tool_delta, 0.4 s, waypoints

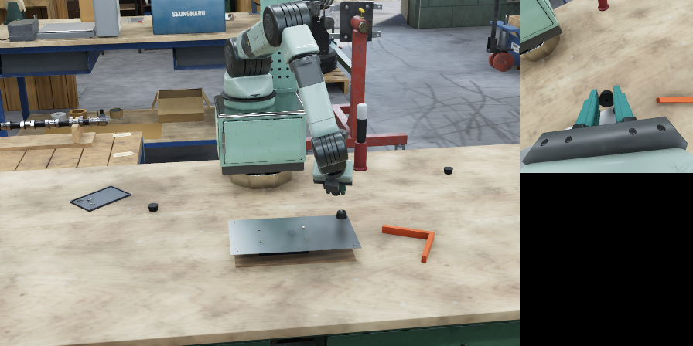R 182 724 1668, 15 72 67, 98 0 -21, 27. Camera 838, -1 38 93, 100 2 0

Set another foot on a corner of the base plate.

R460430458463526531496
